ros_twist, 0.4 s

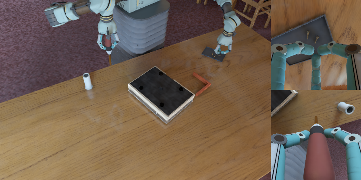R 298 -421 286, 0 -2 -100, -87 -50 1, 25, tips 0 -21 144, 23 13 146, -13 7 143. L 558 292 36, 0 0 -100, 90 43 0, 9, tips 0 12 132, 11 -6 132, -11 -6 132. Base. Camera 1080 -875 1002, -49 40 -77, 62 78 1

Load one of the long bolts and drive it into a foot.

right_twist: {linear: {x: 0.095, y: 0.207, z: 0.035}, angular: {x: -0.01, y: -0.01, z: 0.42}}
right_gripper: {position: 0.010}
right_thumb: {thumb_x: 0.000, thumb_y: 0.000, thumb_z: 0.000}
right_index: {index_x: 0.000, index_y: 0.000, index_z: 0.000}
right_middle: {middle_x: 0.000, middle_y: 0.000, middle_z: 0.000}
left_twist: {linear: {x: 0.000, y: -0.001, z: -0.016}, angular: {x: 0.00, y: 0.00, z: 0.08}}
left_gripper: {position: 0.009}
left_thumb: {thumb_x: 0.000, thumb_y: 0.000, thumb_z: 0.000}
left_index: {index_x: 0.000, index_y: 0.000, index_z: 0.000}
left_middle: {middle_x: 0.000, middle_y: 0.000, middle_z: 0.000}
cmd_vel: {linear: {x: 0.000, y: 0.000}, angular: {z: 0.000}}
